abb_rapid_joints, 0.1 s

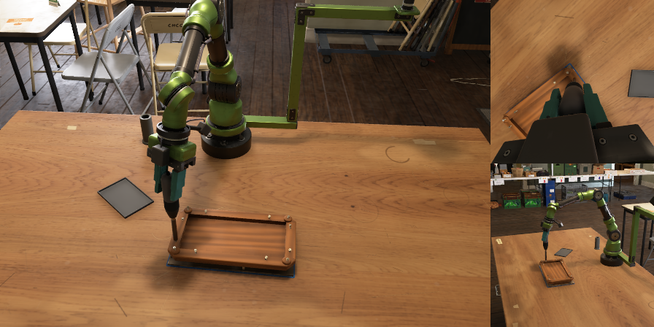R joints 13 20 8 89 -29 68 10, 478 -82 210, 22 -13 -97, -50 -87 0, 35. Camera 1166 121 830, -79 -4 -61, -6 100 1
MoveAbsJ [12.9,20.2,7.5,89.4,-28.8,67.6,9.6], vmax, fine, tool0;
g_MoveTo 35.0;

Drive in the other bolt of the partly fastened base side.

MoveAbsJ [12.9,20.6,7.6,89.5,-28.6,67.5,9.7], vmax, fine, tool0;
g_MoveTo 24.7;
